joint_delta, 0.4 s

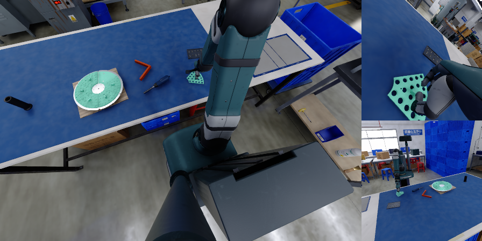R joints 18 20 133 -10 0, 503 -130 33, 0 0 -100, 95 -31 0, 7, tips 18 31 106, 18 64 107, 6 43 72. Torso joints 510. Base. Camera -7 155 676, 34 -12 -93, -33 -95 0

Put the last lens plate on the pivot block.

R501509497494499504t500497501i500502501m500501502 B500500500
